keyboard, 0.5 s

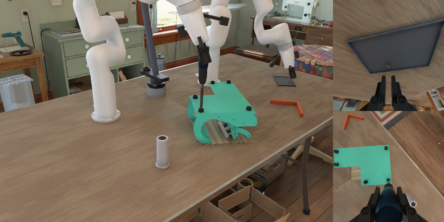R 125 277 1004, 35 94 1, 2 0 -100, 34. L 703 559 1645, 36 93 -12, 32 0 95, 11. Camera 616, 0 43 90, 100 0 0

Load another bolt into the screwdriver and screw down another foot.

R> d1 f2 w1 x14
